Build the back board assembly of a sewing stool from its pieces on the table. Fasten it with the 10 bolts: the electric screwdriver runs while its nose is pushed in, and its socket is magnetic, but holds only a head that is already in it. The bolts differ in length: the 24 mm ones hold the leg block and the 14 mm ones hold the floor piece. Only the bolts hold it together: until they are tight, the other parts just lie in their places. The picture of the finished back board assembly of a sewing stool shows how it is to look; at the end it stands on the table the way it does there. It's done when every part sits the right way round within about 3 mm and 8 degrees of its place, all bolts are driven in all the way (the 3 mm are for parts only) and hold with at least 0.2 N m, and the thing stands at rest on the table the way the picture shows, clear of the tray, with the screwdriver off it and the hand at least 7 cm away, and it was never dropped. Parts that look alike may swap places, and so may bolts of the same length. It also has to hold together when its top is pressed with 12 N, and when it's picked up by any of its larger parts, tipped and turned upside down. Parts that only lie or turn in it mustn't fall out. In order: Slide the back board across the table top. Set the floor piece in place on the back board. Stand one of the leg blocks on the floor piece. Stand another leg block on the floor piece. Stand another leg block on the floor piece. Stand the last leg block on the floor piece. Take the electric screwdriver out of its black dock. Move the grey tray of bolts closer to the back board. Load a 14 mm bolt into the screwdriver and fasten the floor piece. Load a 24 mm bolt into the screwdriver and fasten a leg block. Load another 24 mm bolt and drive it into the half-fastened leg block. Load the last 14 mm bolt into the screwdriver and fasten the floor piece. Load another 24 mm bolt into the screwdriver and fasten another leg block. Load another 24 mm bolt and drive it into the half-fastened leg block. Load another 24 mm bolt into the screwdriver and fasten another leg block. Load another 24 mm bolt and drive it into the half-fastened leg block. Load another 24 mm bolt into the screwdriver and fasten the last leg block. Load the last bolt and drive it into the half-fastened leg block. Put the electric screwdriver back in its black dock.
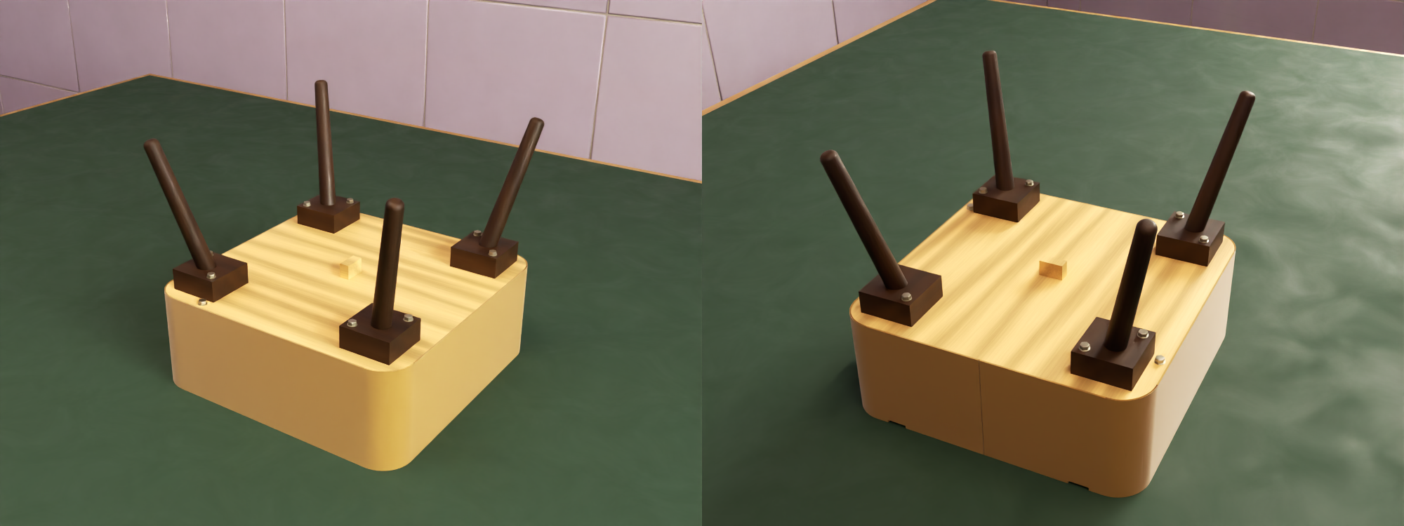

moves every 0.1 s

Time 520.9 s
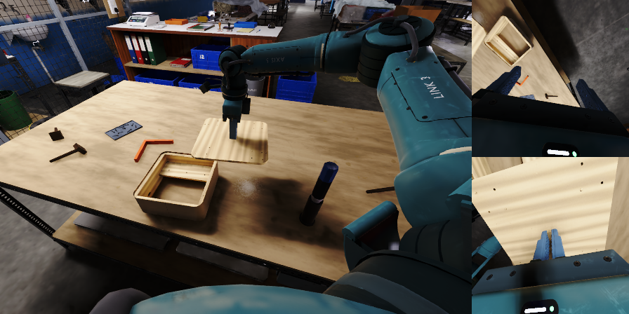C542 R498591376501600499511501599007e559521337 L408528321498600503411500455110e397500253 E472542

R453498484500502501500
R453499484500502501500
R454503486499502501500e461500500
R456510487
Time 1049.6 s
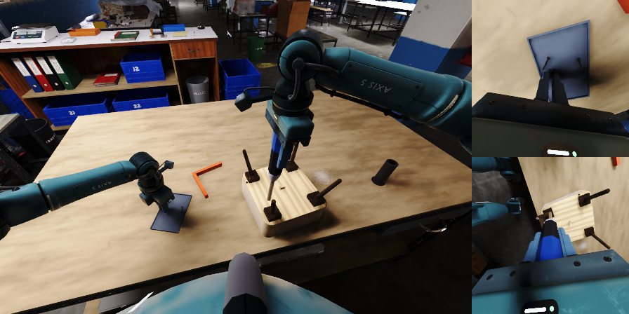C543 R526578333502600502480498598032e592537303 L434657351499600497580499440008e393571289 E502543

L500505500
L499503500
hold
hold
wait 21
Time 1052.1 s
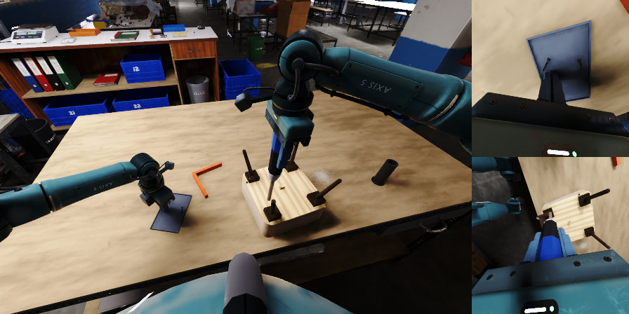C543 R526578333502600502480498598032e592537303 L434658351499600497580499440002e393571289 E502543

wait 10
L500501500
L500500500
L502500499
L504500499500500500506
hold
hold
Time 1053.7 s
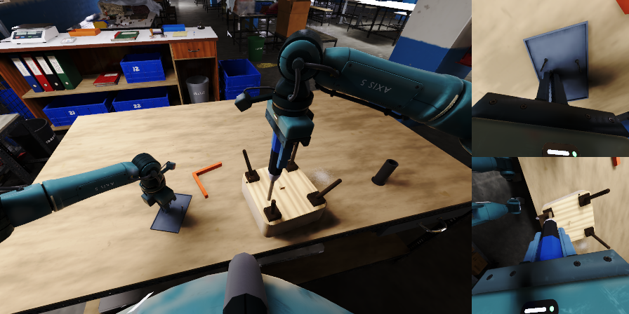C543 R526578333502600502480498598032e592537303 L435658351499600497580499440006e394572289 E502543

hold
hold
L500502500
L500503500500500500497
hold
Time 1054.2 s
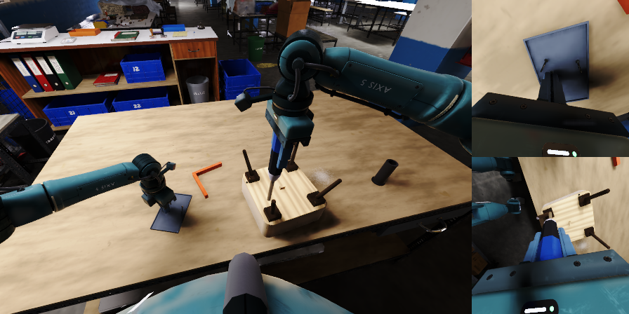C543 R526578333502600502480498598032e592537303 L435658351499600497580500440002e394572290 E502543

L500501500
hold
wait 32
R498498500500500501500 L500498500
R496497501500500502500 L500494499
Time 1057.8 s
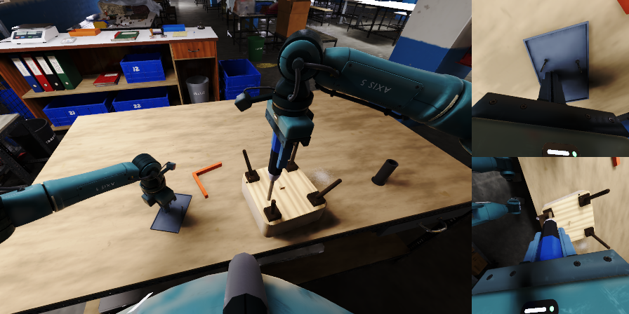C543 R526578333501600502480498598032e592537303 L435658351499600497580499440002e394572290 E502543

R490498502499501504500 L501487499500500499500
R481501503498502508500 L503480499501501498500
R472505505497502512500 L509476497502504494500
R465507507496502515500 L518476494504508488500
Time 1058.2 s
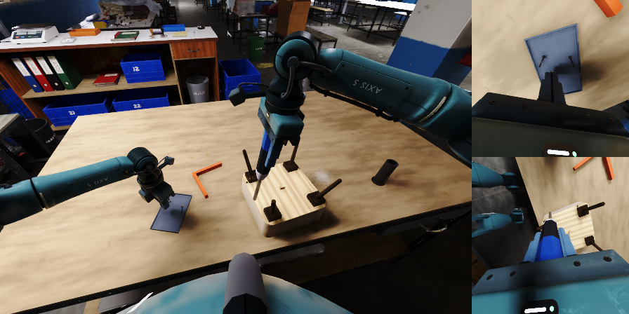C543 R518579335490599500483499598032e589540305 L437650351503600499578497438002e391569288 E502543

R464508506496503516500 L528479492507513481500
R467507505496503514500 L537484489510517475500
R475505504497502511500 L542486488513519472500
R484503502498501507500 L544486488515519470500
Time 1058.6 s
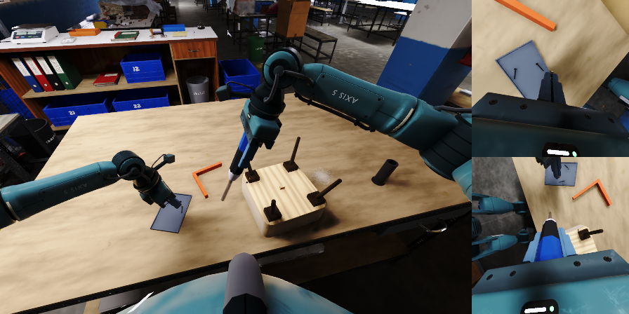C543 R504583337470595494486501599032e585547306 L456642348537592508558484420002e384569280 E502543

R492501501499501504500 L544485487518518470500
R497499500500500502500 L544485486520516471500
L541485487520514473500
L536485488519511476500
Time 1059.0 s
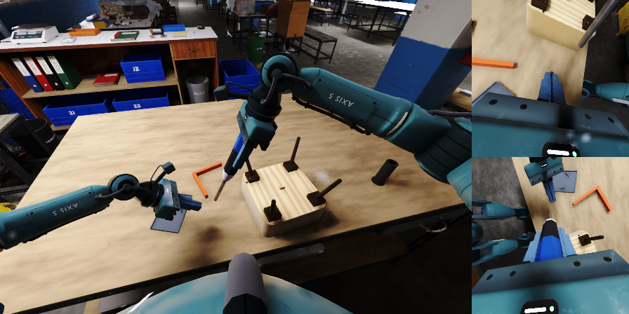C543 R501584337466594494486502599032e584548306 L479632342575565516530490405002e382575272 E502543

L527488491516507482500
L517492494511504488500
L509496497506503494500
L503499499502501498500
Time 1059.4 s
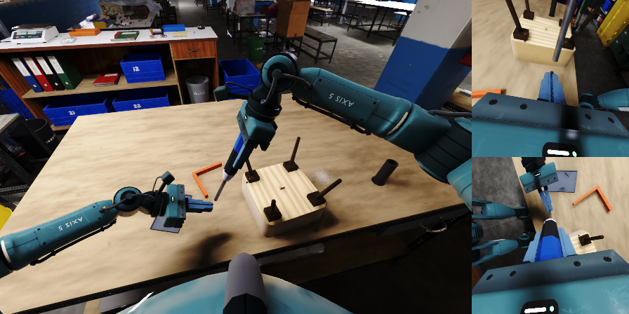C543 R501584337466594494486502599032e584548306 L488625339587546520521502402002e385583267 E502543

hold
hold
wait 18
L500499500
L502495500
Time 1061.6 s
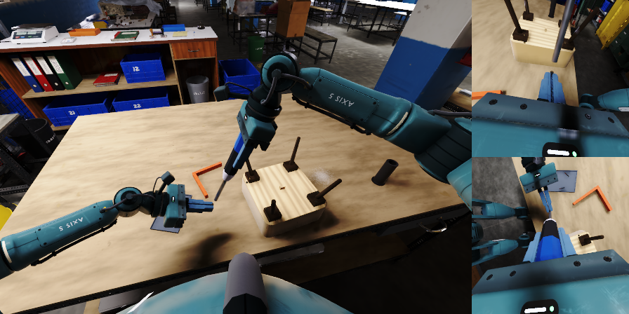C543 R501584337466594494486502599032e584548306 L488625339587545520521502402002e385583267 E502543

L504492501
L505491501
L504492500
L502494500
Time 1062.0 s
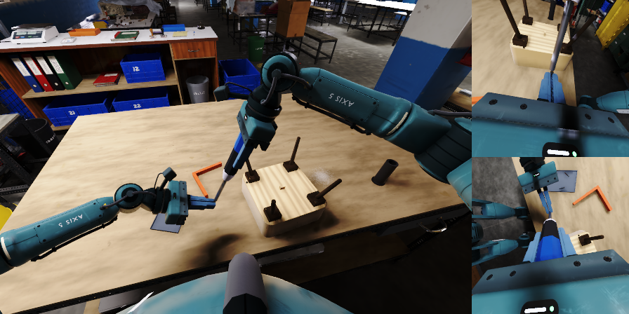C543 R501584337466594494486502599032e584548306 L490622340587545520521502402002e385582268 E502543

L501495501
L502496501
L502495501
R500500500 L503494500
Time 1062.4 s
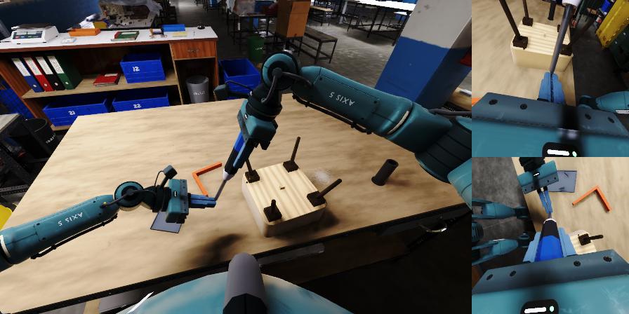C543 R502583337466594494486502599032e584548306 L490620340587546520521502402002e384581269 E502543

L503493500
L503494500
L503495501
L502496502
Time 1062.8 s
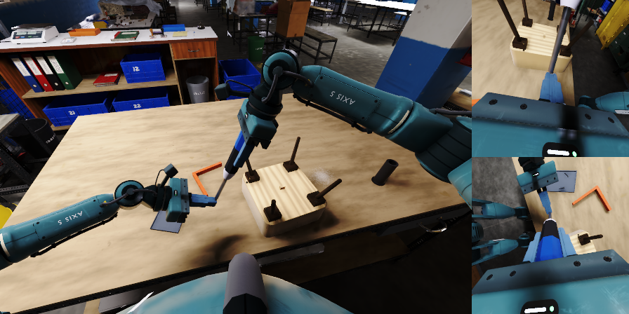C543 R502583338466594494486502599032e584548306 L491620340586546520521501402000e384580269 E502543

L502496503
L502495502
L502494501
L502494500
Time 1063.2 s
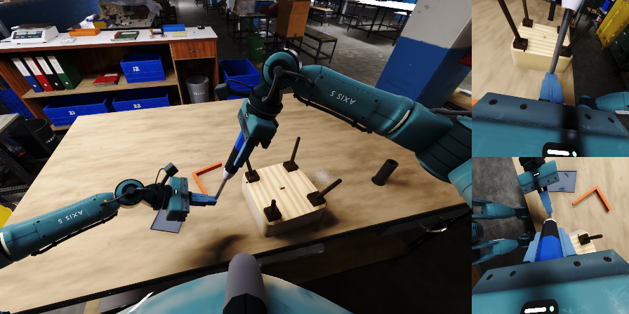C543 R502583338466594494486502599031e584548306 L491619340586546520521502402000e384580270 E502543

hold
hold
L502497500
L501501500
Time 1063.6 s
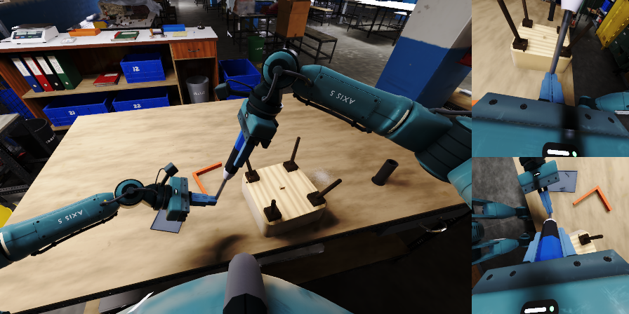C543 R502583337466594493486502599031e584548306 L491619340586546520521502402000e384580270 E502543

L499503501
hold
hold
hold
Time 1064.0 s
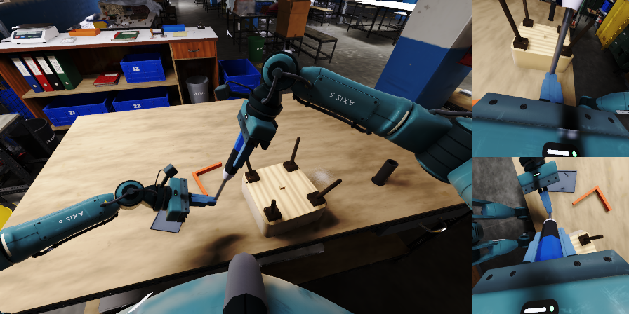C543 R502583337466594494486502599032e584548306 L491620340587546520521502402000e385581269 E502543

hold
hold
hold
hold
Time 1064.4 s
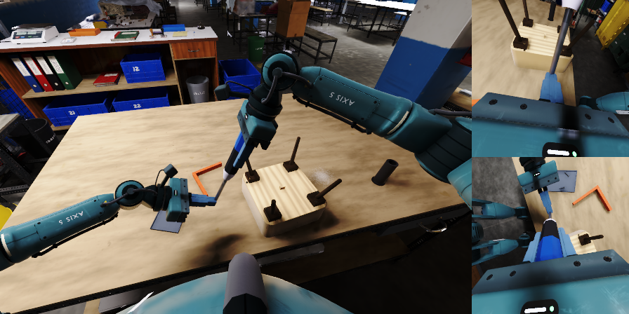C543 R502584338466594494486502599032e584548306 L491620340587546520521502402000e385581269 E502543

hold
hold
hold
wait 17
L501499500500500499507
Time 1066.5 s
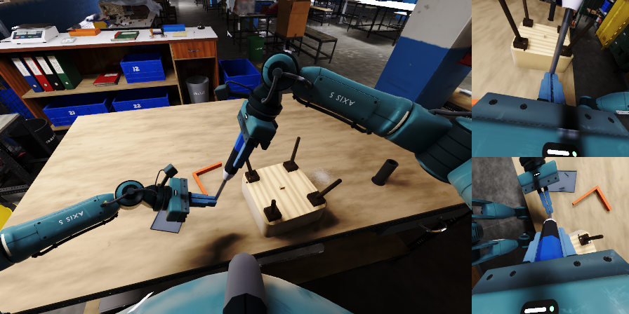C543 R502584337466594494486502599032e584548306 L491620340587546520521502402002e385581269 E502543

hold
hold
hold
L500499499
L499500499
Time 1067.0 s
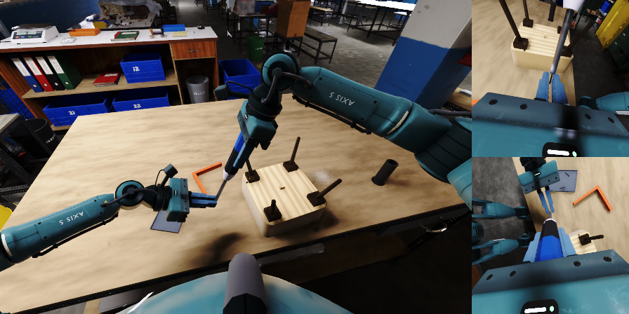C543 R502584337466594493486502599032e584548306 L491620340587545520521502402007e385581269 E502543

L496500499
L492500498500500501500
R505500500501500499500 L485503500498500504500
R513498501501500496500 L477509503494498508500
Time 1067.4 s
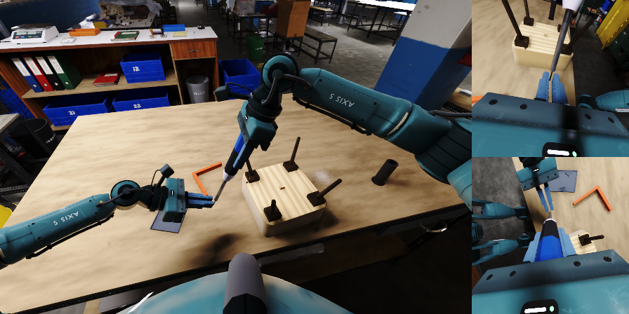C543 R502584337467594494486502599032e585548306 L487620340586548519521501402008e383579268 E502543

R524496502502500493500 L470516508490496515500
R537496502503500490500 L463523514486494522500
R547495501503500487500 L459527518484491527500
R553494502503501485500 L456528519484489530500
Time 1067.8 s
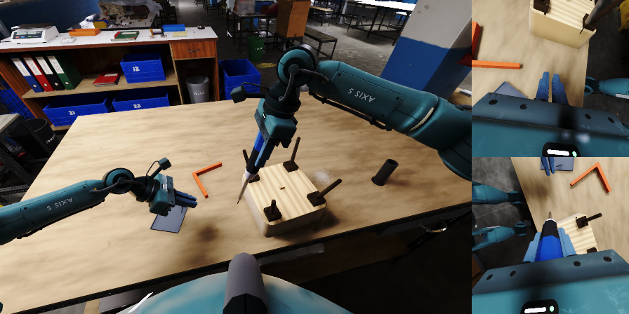C543 R517583338481598497486500599032e591544304 L471633346566574514531490406008e381572274 E502543

R550493500503500485500 L454527519484488531500
R539495492503500487500 L454526519485487532500
R524498484502500491500 L456524519488487531500
R510500480501500495500 L462521517490487528500
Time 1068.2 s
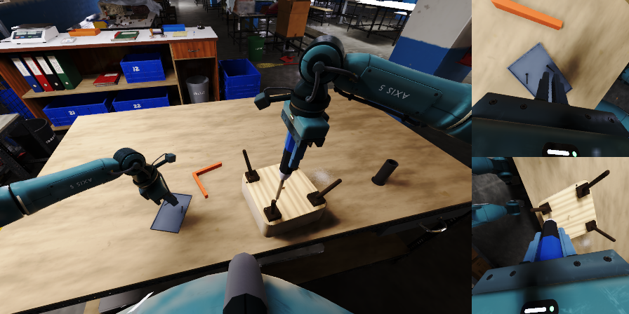C543 R535581335500600502487498599032e599540299 L447647354523597504553491416008e388569285 E502543

R502502481 L470517513493490522500
R500503487 L481511509496494515500
R499502494 L490505505498496509500
R499500498 L496502502
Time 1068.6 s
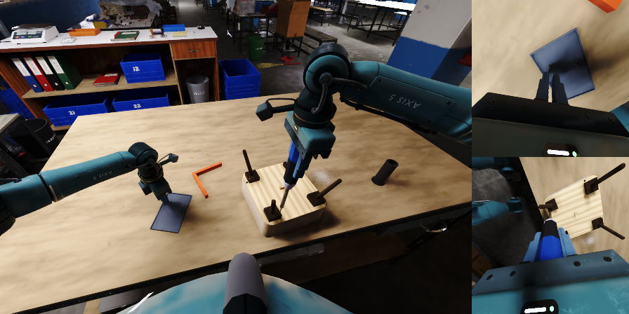C543 R535582329501600502487498599032e601541298 L435652357499600498564499423008e395569292 E502543

hold
hold
R500499500500500499500
hold
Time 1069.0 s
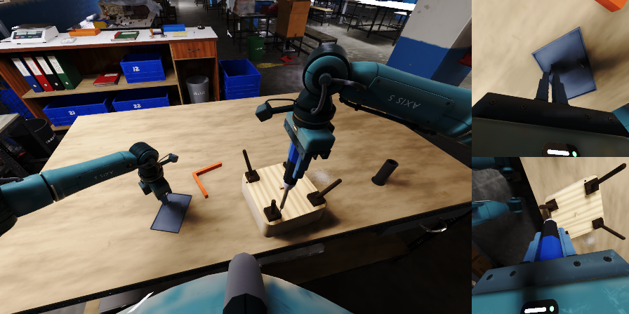C543 R535582329502600502487498599032e601541298 L435652358498600498564499423008e395569292 E502543

hold
hold
hold
hold
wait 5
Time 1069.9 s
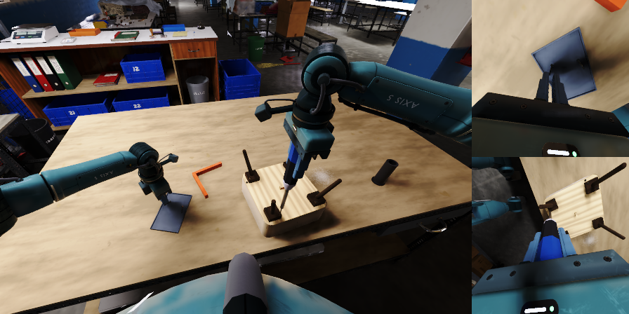C543 R535582329502600502487498599032e601540298 L435652357498600498564499423008e395569292 E502543

hold
hold
hold
hold
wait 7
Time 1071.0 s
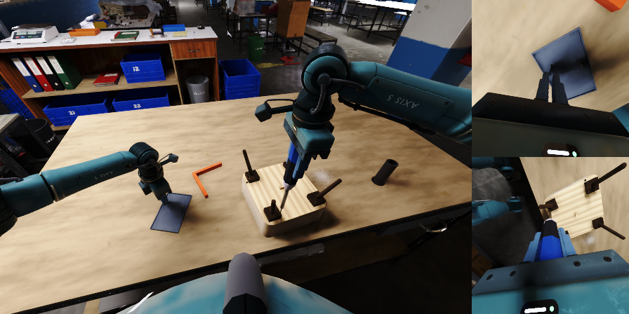C543 R535582329502600502487498599032e601540298 L435652357498600498564499423008e395569292 E502543

hold
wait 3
R499501500
R498502500
R499502500
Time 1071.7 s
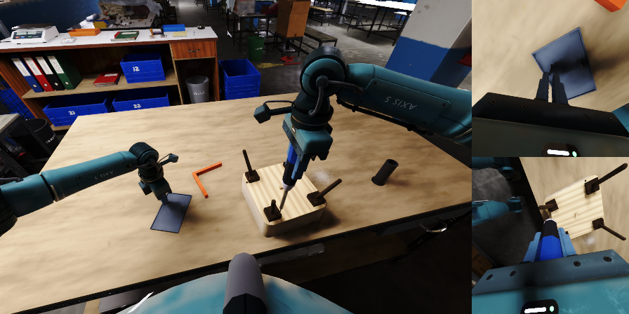C543 R535583329502600502487498599032e600541298 L435652357498600498564499423008e395569292 E502543

R500502500
R500502500
R500501500
R500501500
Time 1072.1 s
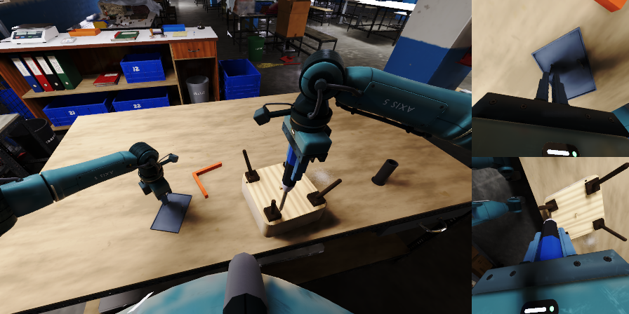C543 R535584329502600502487498599032e600541298 L435652357498600498564499423008e395569292 E502543

hold
hold
hold
hold
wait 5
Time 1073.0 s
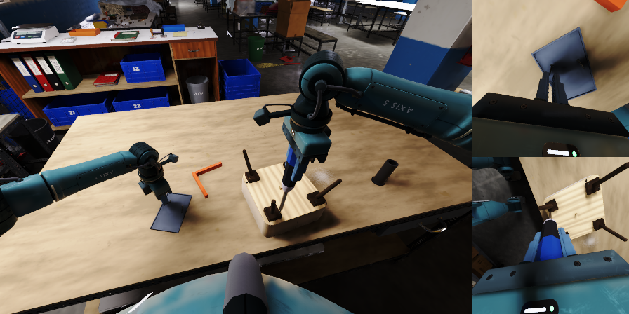C543 R535584329502600502487498599032e601542298 L435652358498600498564499423008e395569292 E502543

hold
hold
hold
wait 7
R499501499
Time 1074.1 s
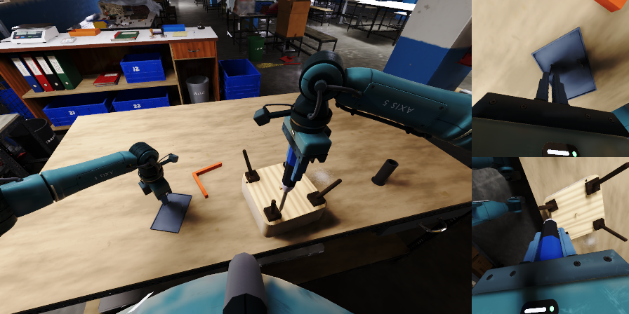C543 R535584329502600502487498599032e600542298 L435652357498600498564499423008e395569292 E502543

R499503499
R499503500
hold
R500499500
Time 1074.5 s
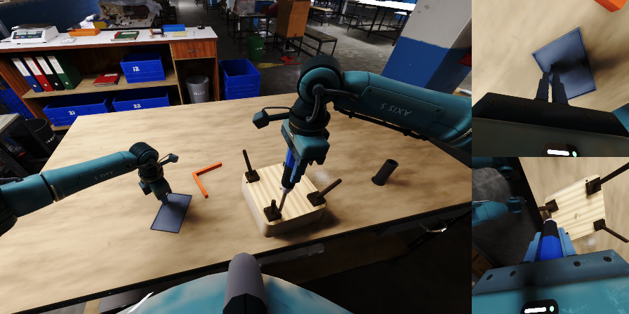C543 R534586329502600502487498599032e600542298 L435652357498600498564499423008e395569292 E502543

hold
hold
R500500500
R500505500
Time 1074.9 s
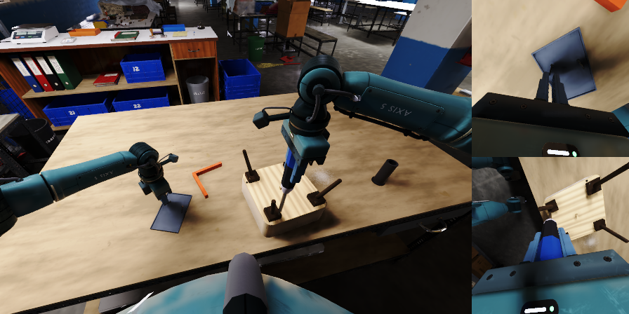C543 R535586329502600502487498599032e600542298 L435652358498600498564499423008e395569292 E502543

R500509500
R501510500
R500509500
R500509500
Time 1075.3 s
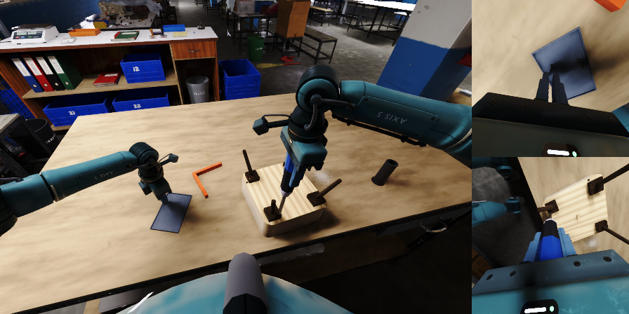C543 R535590329502600502487498599032e601544298 L435652358498600498564499423008e395569292 E502543

R500510500
R500506500
hold
hold
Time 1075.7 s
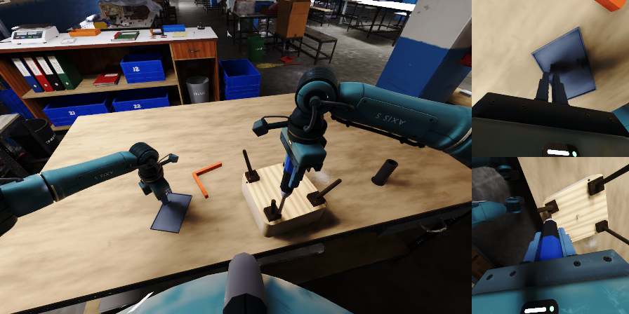C543 R535590330502600502487498599032e601545298 L435652358498600498564499423008e395569292 E502543

R500505500
hold
hold
hold
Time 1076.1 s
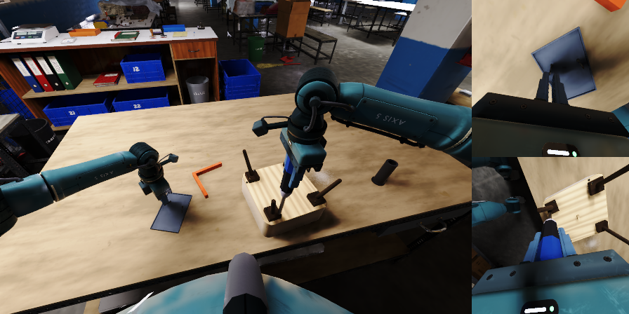C543 R535590329503600502487498599032e601545298 L435652358498600498564499423008e395569292 E502543

R500505500
hold
R500506500
hold
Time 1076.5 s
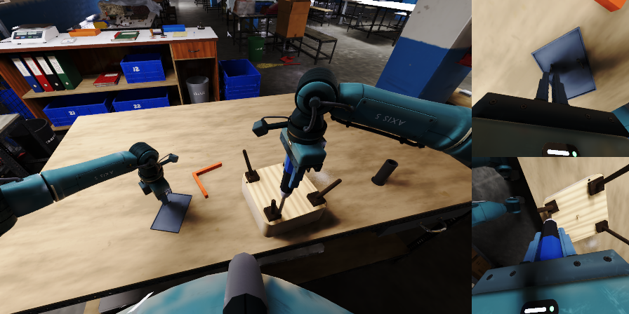C543 R535590330502600502487498599032e601545298 L435652358498600498564499423008e395569292 E502543

R500505500
hold
hold
R500505500
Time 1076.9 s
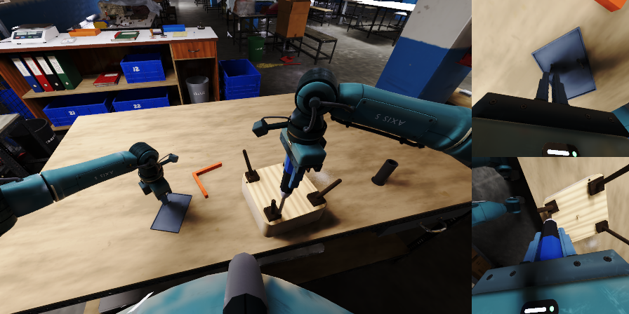C543 R535591329502600502487498599032e601545298 L435652358498600498564499423008e395569292 E502543

hold
R500505500
hold
R500505500
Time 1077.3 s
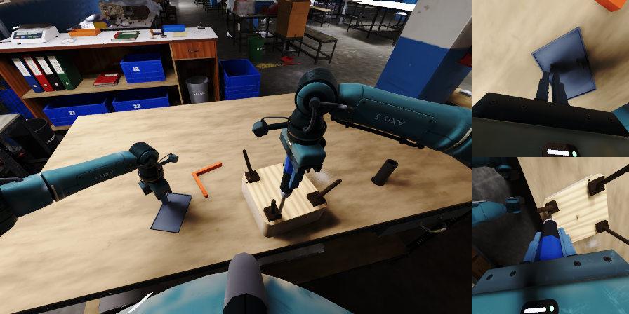C543 R535591329502600502487498599032e601545298 L435652358498600498564499423008e395569292 E502543

hold
R500506500
hold
R500505500
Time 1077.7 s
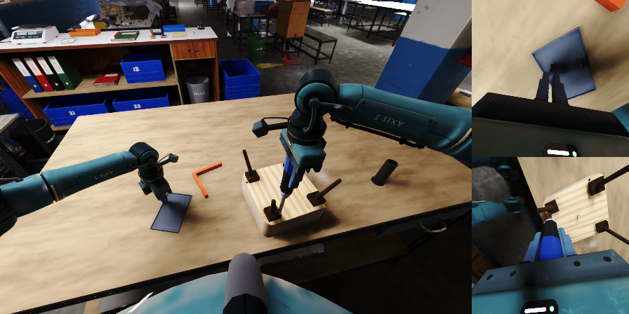C543 R535591330502600502487498599032e601545298 L435652358498600498564499423008e395569292 E502543

hold
hold
R500505500
hold
